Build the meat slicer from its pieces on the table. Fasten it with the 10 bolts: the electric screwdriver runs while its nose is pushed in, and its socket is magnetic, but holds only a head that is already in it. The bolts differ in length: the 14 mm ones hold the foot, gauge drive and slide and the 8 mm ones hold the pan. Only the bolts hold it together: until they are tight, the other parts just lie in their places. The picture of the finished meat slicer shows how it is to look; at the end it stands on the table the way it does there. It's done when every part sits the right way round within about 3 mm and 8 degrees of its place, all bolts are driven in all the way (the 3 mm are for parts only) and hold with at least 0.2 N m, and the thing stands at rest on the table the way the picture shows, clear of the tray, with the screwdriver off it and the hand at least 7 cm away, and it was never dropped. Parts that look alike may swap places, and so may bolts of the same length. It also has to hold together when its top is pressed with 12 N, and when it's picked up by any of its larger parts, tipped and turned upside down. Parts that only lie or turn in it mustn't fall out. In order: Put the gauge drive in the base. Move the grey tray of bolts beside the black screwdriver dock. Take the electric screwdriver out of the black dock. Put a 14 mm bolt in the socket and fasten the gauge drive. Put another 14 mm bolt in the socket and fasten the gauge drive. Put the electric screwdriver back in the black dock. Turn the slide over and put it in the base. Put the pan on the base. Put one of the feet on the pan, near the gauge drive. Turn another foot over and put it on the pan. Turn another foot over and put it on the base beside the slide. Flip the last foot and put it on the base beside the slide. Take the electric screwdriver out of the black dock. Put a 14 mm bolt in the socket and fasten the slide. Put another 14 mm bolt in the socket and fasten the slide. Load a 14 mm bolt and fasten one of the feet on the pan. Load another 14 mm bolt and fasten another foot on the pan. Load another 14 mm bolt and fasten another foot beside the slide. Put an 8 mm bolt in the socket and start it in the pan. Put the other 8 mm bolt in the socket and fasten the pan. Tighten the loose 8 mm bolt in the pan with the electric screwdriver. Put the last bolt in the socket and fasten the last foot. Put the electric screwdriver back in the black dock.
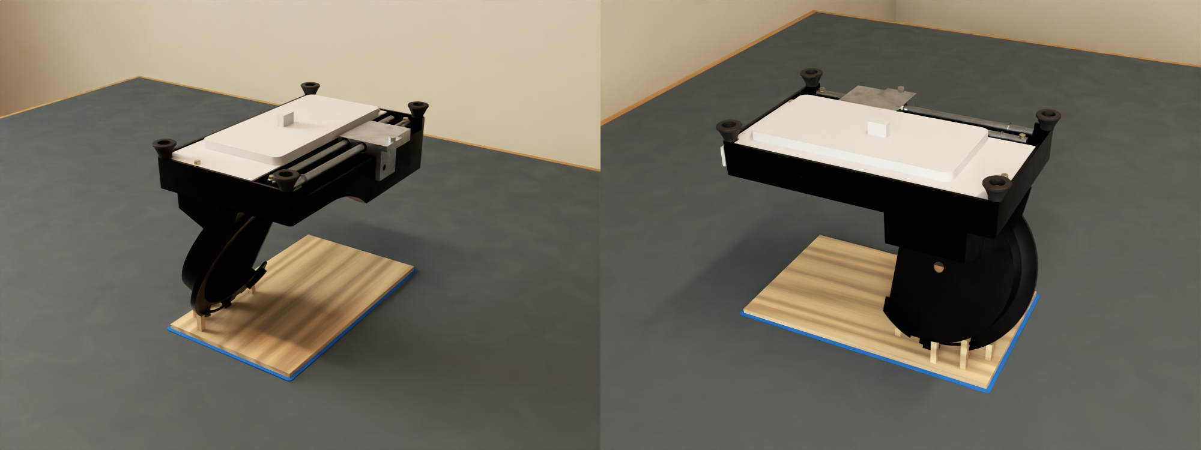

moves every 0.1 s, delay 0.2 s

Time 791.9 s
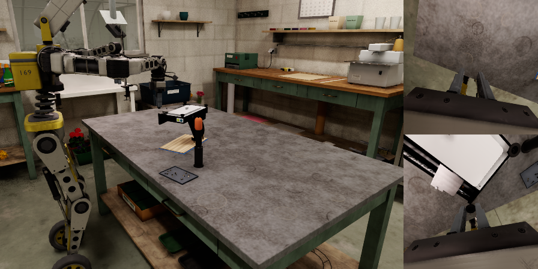C520 R448593613499600500535500406022e419538548 L370581713500600500573500432030e305542739

R500513500
R499511500
R499506500e500498500
R500503500
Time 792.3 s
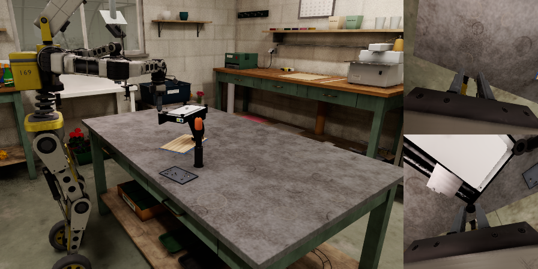C520 R448598613499600500535500406022e419540548 L370581713500600500573500432030e305542739

R501503500
R500504500
R500503500
hold
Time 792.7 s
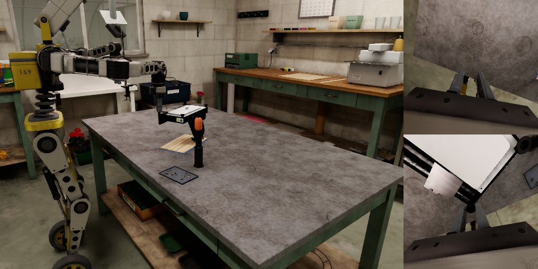C520 R448599613499600500535500406022e419540548 L370581713500600500573500432030e305542739

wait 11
R500501500500500500514
R500500500500500500510
hold
R499496500
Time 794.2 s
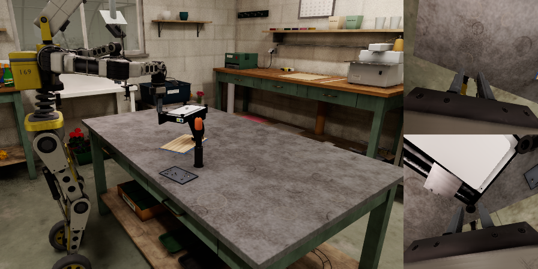C520 R448600613499600500535500406036e419540548 L370581713500600500573500432030e305542739

R500492500
R500482500
R499472500500500500504
R499468501
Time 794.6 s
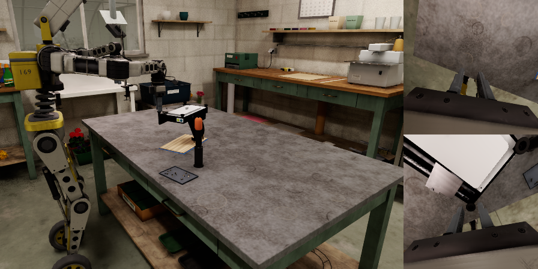C520 R448597613499600500535500406032e419539548 L370581713500600500573500432030e305542739

R500470501
R500481501500500500497
hold
hold
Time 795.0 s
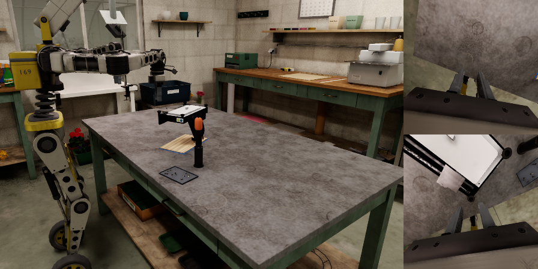C520 R448584614499600500535500406036e419535548 L370581713500600500573500432030e305542739

hold
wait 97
B500500498
R500500497 L502500499500501500500 B500500493
R500500493500501500500 L505500497500502500500 B500500486
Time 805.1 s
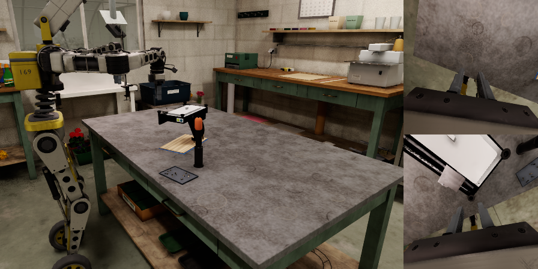C520 R448584614499600500535500406033e419534548 L370581713500600500573500432030e305542739

R500500488500503500500 L509500495500502500500 B500500479
R500500485500503500500 L510500493500503500500 B500500472
R499500485500503500500 L511500492500503500500 B500500465
R498500485500503500500 L511500492500503500500 B500500458
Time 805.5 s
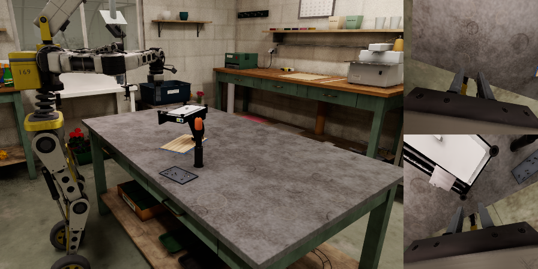C520 R448584605499600500529500404033e416534541 L376581710500600500569500427030e313542739

R498500485500503501500 L510499492500503500500 B500500452
R498500486500503501500 L509499492500503500500 B500500446
R497500487500503500500 L508500492500503500500 B500500441
R496500488500503500500 L507500492500503499500 B500500436
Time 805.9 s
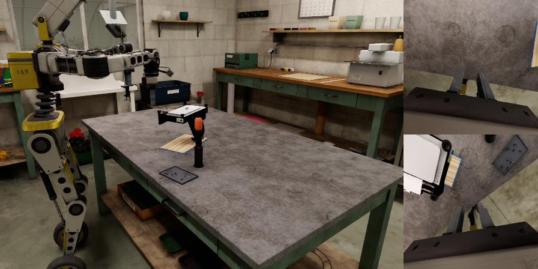C520 R445584582499600500513500401033e403535523 L393581697499600500555500417030e334543735

R496500489500502500500 L506500492500502499500 B500500431
R496500491500502500500 L505500492500502500500 B500500427
R497500492500502500500 L504500493500502500500 B500500425
R496500493 L503500494 B500500422
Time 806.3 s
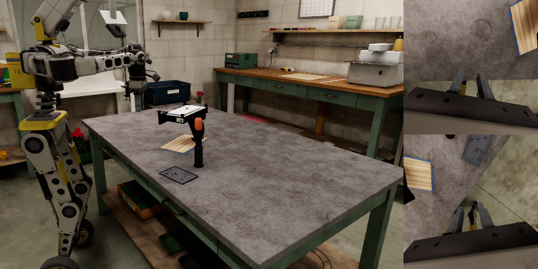C520 R434584551499600500489500401033e381535503 L411581675500600500534500406030e362543725

R496500495500501500500 L502500496500501500500 B500500420
R497500496500502500500 L502500496 B500500419
R498500497 L501500497500501500500 B500500418
R498500498 L500500498 B500500417
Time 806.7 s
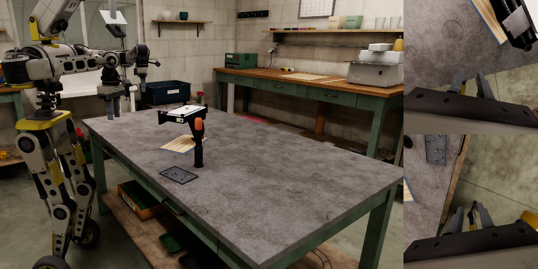C520 R414584520499600501463500407033e350535488 L424581646499600500508500400030e390543707

R498500499 L500500499 B500500418
R500500500 L500500500 B500500420
R502500501 L500500502 B500500422
R503500502 L500500503 B500500424
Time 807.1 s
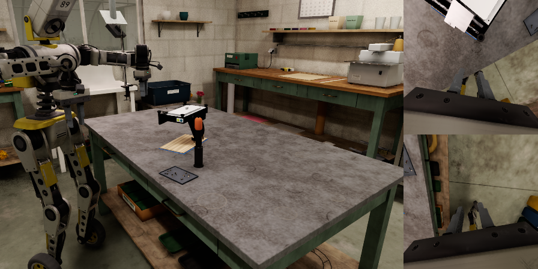C520 R387584496499600501440500420033e317535481 L429581615499600500482500402030e412543683

R504500502500499500500 L500500504500499500500 B500500428
R505500503500498500500 L500500505 B500500432
R507500503 L501500507500498500500 B500500436
R508500503500498501500e509496500 L502500508 B500500440
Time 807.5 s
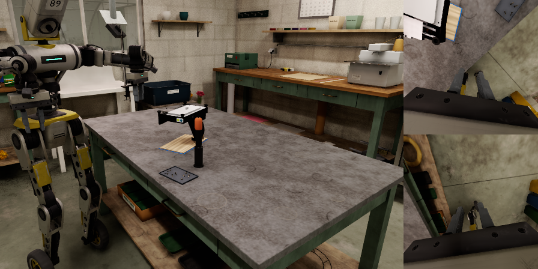C520 R360584482500600501423500436033e288535483 L428581588499600500460500408030e426543658

R509500503500498501500 L502500508500498500500 B500500446
R511500503500498500500 L503500508499498500500 B500500452
R511501503500498500500 L504501510500497500500 B500500458
R512499502500497500500 L504500511500497500500 B500500464
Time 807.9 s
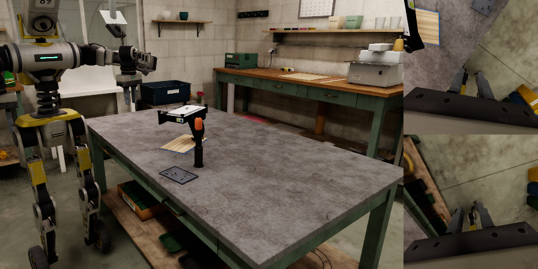C520 R339584475499600501414500448033e269534489 L422580570500600501446500416030e433542639

R513499502500497500500 L504500511500497500500 B500500471
R515499502500497500500 L505500511500497500500 B500500478
R515500502499497500500 L506500512500497500500 B500500485
R515500503499497500500 L506500512500497500500 B500500493
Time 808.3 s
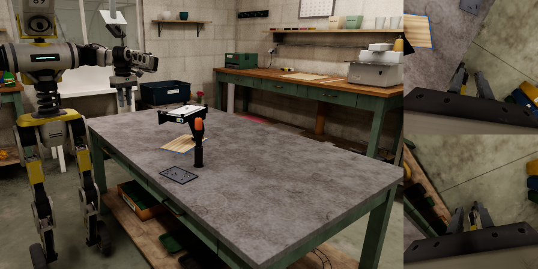C520 R328584474499600501411500455033e260534493 L419581562500600500440500420030e436542630

R515500503500497500500 L505500512500497500500
R514500502500497500500 L504500511500497500500
R509500501 L503500507
R503500500
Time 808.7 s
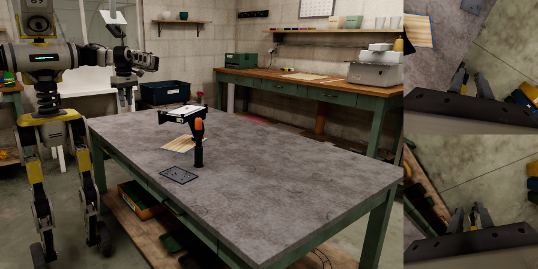C520 R331584474499600501412500453033e263534494 L420581564500600500442500419030e437541632

R501500500
L500500500
R501500500500499500500 L500500501
hold
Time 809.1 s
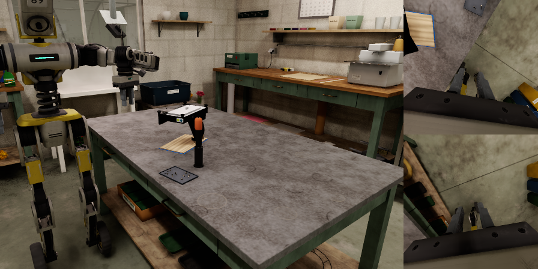C520 R334584475499600501412500452033e265534494 L421581566500600500443500418030e437541635

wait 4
R500500500
hold
hold
B503500500
B511500501
B523500501
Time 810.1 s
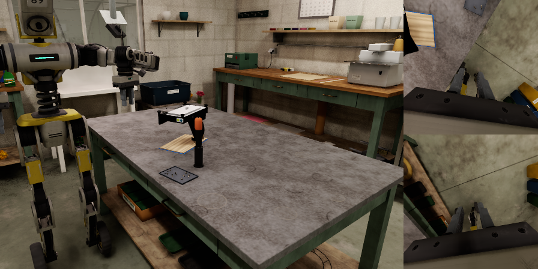C520 R334584475499600501413500451033e265534494 L421581566500600500443500418030e437541635

R502501499 L502501499 B534500501
B543500502
R502501499 L501501501 B551500503
B557500503
